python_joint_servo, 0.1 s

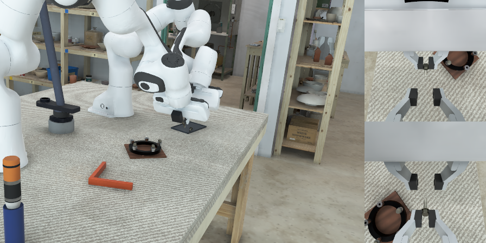R joints -10 32 50 129 27 12 -85, 509 32 133, -1 56 -83, 100 0 -1, 10. L joints -55 55 70 139 -47 19 -43, 510 86 145, 0 -60 -80, -100 0 0, 24. Camera 952 -1217 528, -32 90 -29, 93 36 9
right.servo_j([-0.178, 0.561, 0.866, 2.256, 0.464, 0.201, -1.476])
right.gripper.move(0.010)
left.servo_j([-0.960, 0.968, 1.230, 2.419, -0.816, 0.338, -0.751])
left.gripper.move(0.024)

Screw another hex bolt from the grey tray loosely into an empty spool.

right.servo_j([0.021, 0.454, 0.655, 2.245, 0.352, 0.290, -1.307])
right.gripper.move(0.005)
left.servo_j([-1.005, 0.868, 1.312, 2.424, -0.780, 0.454, -0.717])
